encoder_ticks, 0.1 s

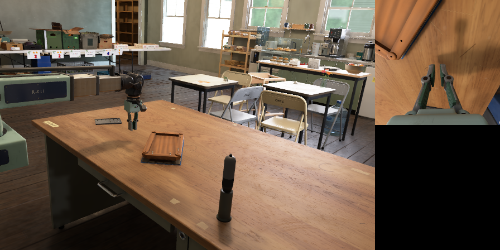R joints -8 87 103 103 2 -88 -79, 706 99 81, -1 3 -100, -100 6 1, 11. Torso joints 610. Base. Camera -147 -1109 578, 68 66 -31, 71 -70 6
1957,3042,103,103,2067,1049,1151,11,610,0,0,2048

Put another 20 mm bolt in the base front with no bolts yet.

1873,3036,122,122,1998,1029,1284,11,610,0,0,2048
